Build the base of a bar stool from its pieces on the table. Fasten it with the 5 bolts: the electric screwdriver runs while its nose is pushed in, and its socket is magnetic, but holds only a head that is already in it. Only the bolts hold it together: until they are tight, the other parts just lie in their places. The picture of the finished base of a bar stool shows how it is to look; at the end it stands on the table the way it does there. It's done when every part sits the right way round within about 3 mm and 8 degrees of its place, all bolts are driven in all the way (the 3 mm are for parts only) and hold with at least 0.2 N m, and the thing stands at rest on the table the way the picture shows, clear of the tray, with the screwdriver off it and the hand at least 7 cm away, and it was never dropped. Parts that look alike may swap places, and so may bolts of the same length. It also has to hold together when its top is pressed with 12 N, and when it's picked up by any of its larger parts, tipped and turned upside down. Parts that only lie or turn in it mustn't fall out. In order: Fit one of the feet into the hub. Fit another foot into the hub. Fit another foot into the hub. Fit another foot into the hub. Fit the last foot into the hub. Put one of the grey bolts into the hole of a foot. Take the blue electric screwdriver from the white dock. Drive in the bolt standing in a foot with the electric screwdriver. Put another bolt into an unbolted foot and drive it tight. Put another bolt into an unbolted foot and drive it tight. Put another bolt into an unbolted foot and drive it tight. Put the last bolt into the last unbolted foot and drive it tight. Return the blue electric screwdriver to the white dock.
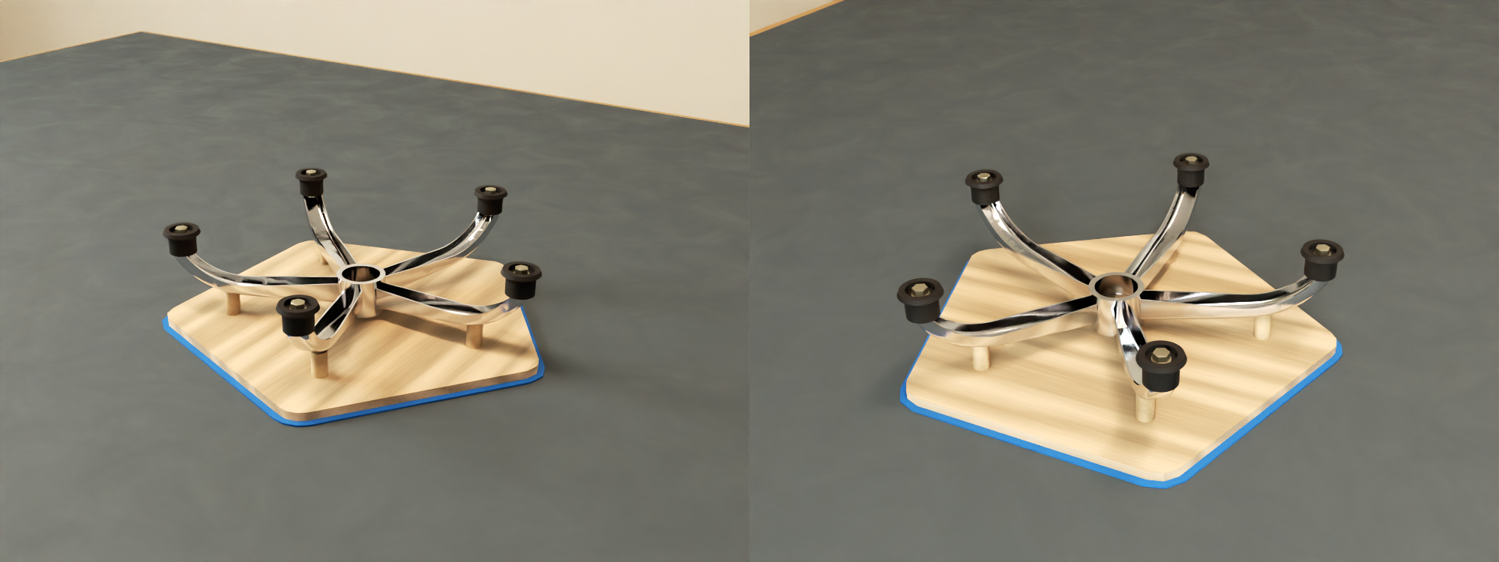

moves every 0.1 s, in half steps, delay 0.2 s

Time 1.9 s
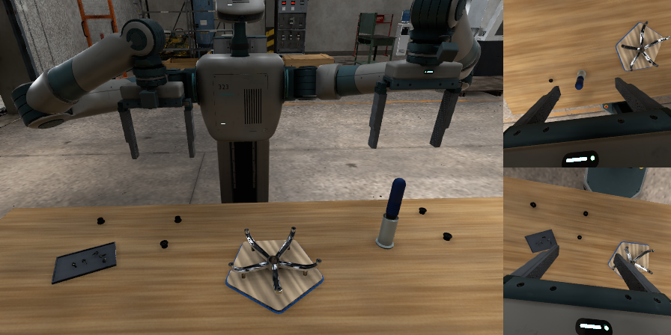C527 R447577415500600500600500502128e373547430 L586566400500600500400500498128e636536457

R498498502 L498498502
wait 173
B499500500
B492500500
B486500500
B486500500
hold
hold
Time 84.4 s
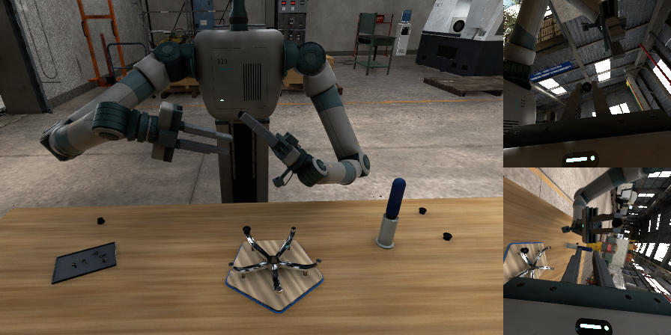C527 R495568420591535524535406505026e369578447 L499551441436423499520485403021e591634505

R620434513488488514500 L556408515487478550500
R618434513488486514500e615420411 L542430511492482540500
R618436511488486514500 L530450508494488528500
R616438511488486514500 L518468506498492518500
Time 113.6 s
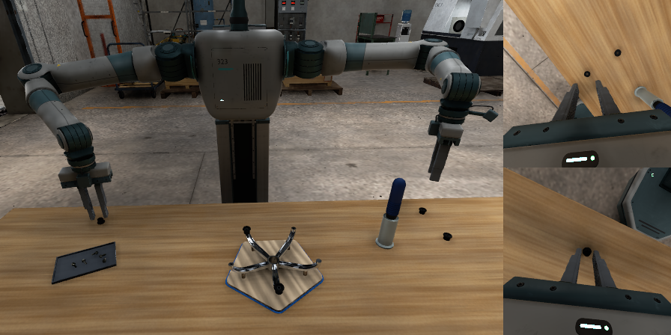C527 R380642439500600500596500528027e328547500 L640612445500600500460500408040e659534528

R500502502
hold
hold
hold
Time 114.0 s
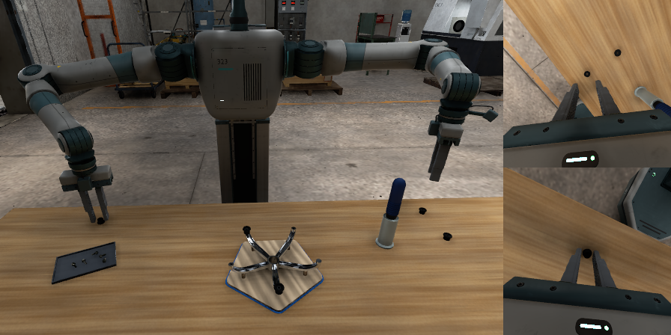C527 R380643439500600500596500528027e328548500 L640612445500600500460500408040e659534528

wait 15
R498500502498500500481
hold
hold
hold
R502496502 L494498502500500500494
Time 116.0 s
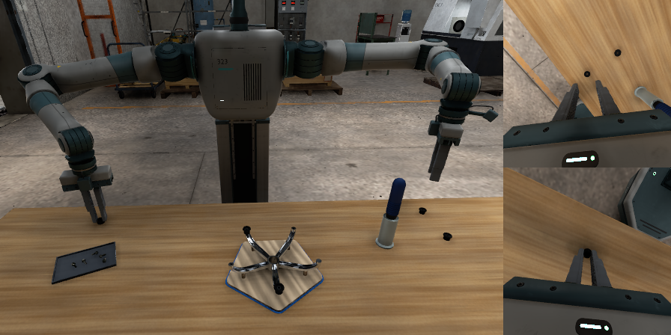C527 R380643439500600500596500528016e328547500 L640612445500600500460500408040e659534528

R510486500500500498500 L474498500500500504500
R520472496500502494500 L448498495500498506500
R534456494500502492500 L412496491500496510500
R544442493500504490500 L386496489500494514500
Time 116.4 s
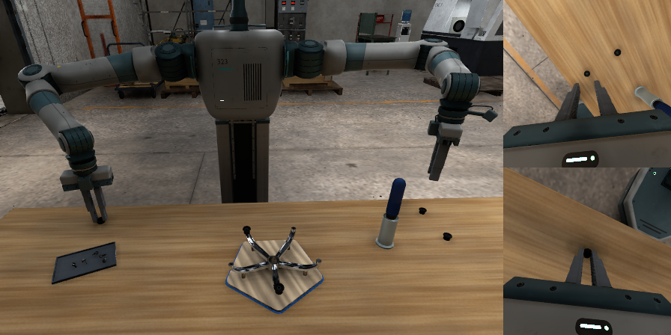C527 R381642439500600500596500528016e328547500 L638612445499600500460500408034e659534527

R556434491502504486500 L366496488500492520500
R564430487502506482500 L360496490502490526500
R576436489502506474500 L356496494502488532500
R586444489502510466500 L356496496502486538500
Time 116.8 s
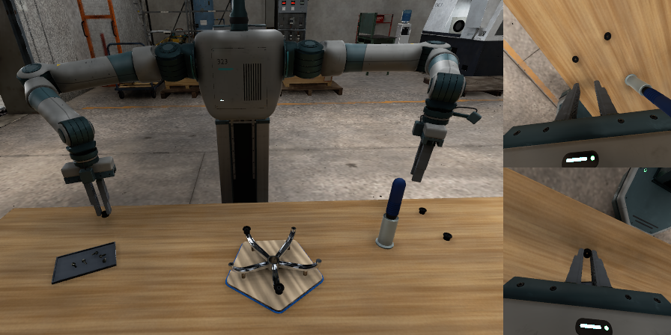C527 R388633438506600500597494525016e328546498 L619611443491600500463496407034e659536520

R592456487503512458500 L354498500503484542500
R594466487505514452500 L354498502503484544500e496508466
R594472485505514450500 L350496500505484544500
R594476485505514450500 L350494498505484544500
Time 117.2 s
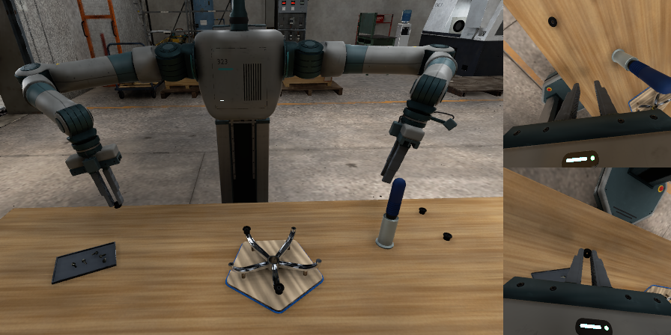C527 R402624435525597501595476520016e329546496 L596611442471596500472491404034e658539514

R594478483505514450500 L348494498507484544500
R594480483507512450500 L352496500509484544500e491520452
R594476485509512450500e508526484 L352496502509486544500
R592476485509512450500 L354494502509486544500e487524444
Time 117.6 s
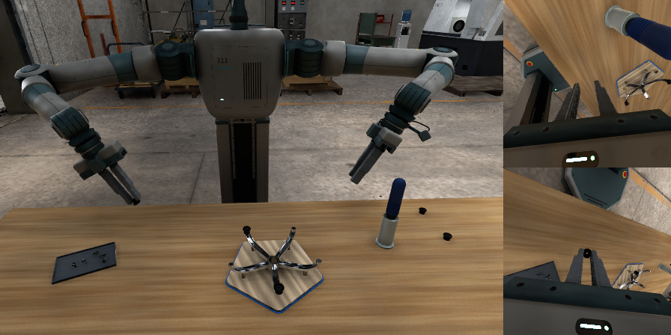C527 R418620433551586501586449512016e329548495 L571611442449586499483489402034e657542507

R590474487511512450500 L354494498509486544500
R588472485511512450500 L356490492509486544500
R586470483511510452500 L358488482511488544500
R586474483513508452500 L360488474513488544500
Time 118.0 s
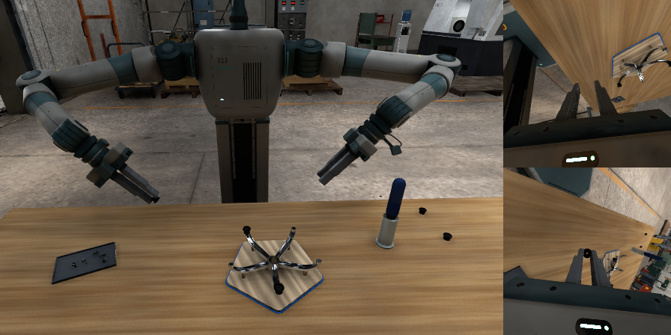C527 R433616430573569501569427503016e331553492 L547610441430571499493492401034e655546497

R584474483513508452500e522554468 L364490462513490544500e455566413
R584474483513508450500 L367492458513490544500
R582472485513508452500e530580478 L367492454513490544500
R578472487513506454500e536594486 L367492454513490542500
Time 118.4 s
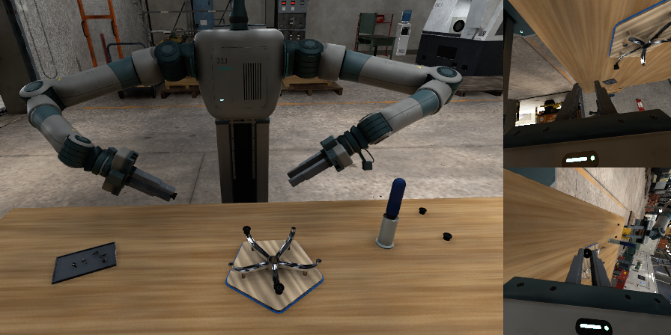C527 R447612427589546502546412494016e334562487 L524609437415552500500499400034e648557483

R572476493510504460500e540604494 L371492456513492542500
R564478495510502464500e544602501 L375492458514492540500
R558482499508502468500e544596505 L386492465514494538500
R552484499508502472500e544588507 L398492471512494536500
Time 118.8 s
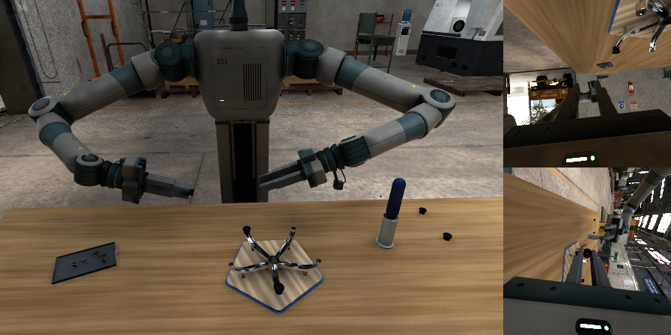C527 R460608425597523502523404486016e340577486 L502608429405531499503509400034e636574471

R546488501506502476500 L414492479512496534500
R540490500506502478500e542570507 L430494487512496532500
R532492500504502482500 L446494493510496526500
R522496502504500488500 L462494500508498520500
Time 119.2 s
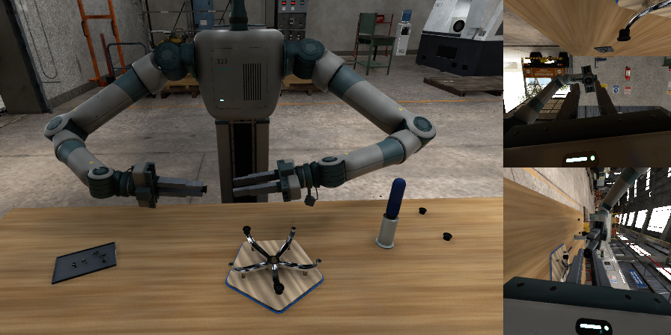C527 R469606424600507502507402481016e347590487 L485607425401511499503517401034e623592468

R514496502 L478494502504498512500
hold
hold
hold
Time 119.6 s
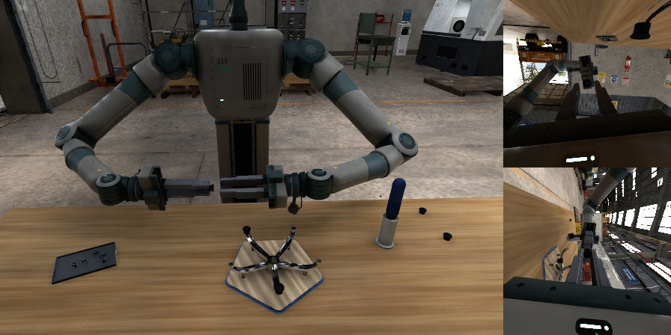C527 R472605424600500501501402479016e350595487 L479606424400500498502521402034e618599470

hold
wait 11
L500498502500500500496
L492498502
L482498502
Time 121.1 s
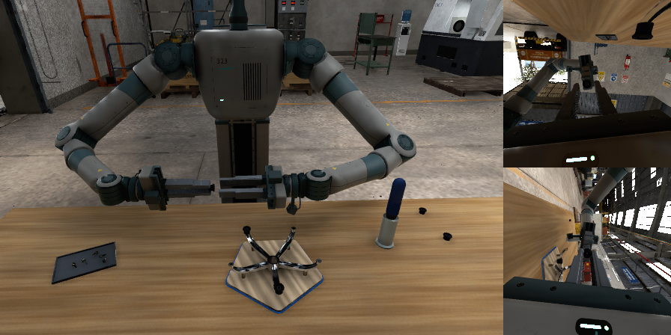C527 R472605424600500502501402479016e350595487 L478606424400500498502521402030e618600470

L476498502
L476498502
L480498504
L484498504
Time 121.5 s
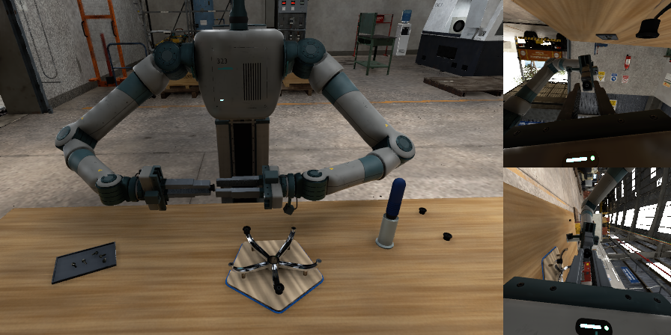C527 R472605424600500502501402479016e350595487 L475606424400500498502521402030e616600468

hold
L496500502
hold
L500500500498500500480
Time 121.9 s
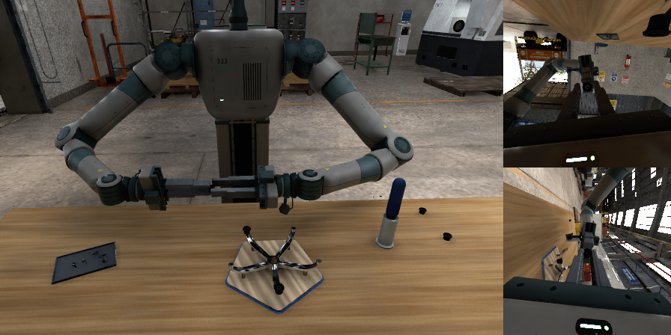C527 R472605424600500502501402479016e350595487 L473606424400500498502521402030e614601467

hold
hold
L500498502500500500500
hold
hold
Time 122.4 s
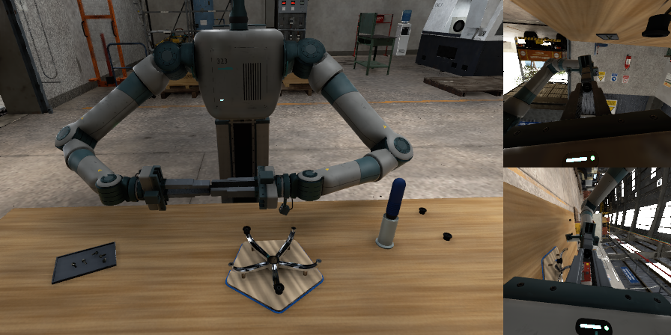C527 R472605424600500501501402479016e350595487 L473606424400500498502521402021e614601467

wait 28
R502498502500500500515
R502498502500500500512
hold
hold
R488498502e500508510
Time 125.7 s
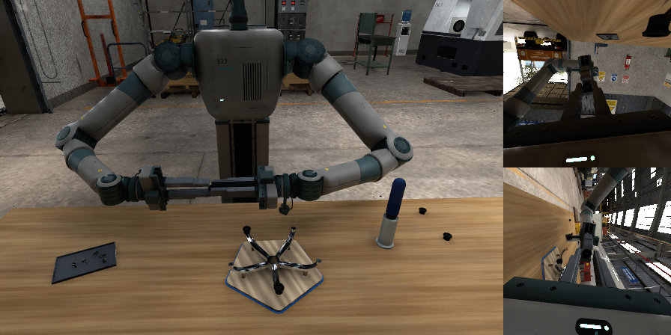C527 R472605424600500501501402479028e350595487 L473606424400500498502521402021e614601467

R466498502
R446484497498498502500e490500524 L506488510498500504500
R434462489494494510500e490492512 L514470522494500510500
R442432477490488518500e492478482 L524446540490500520500
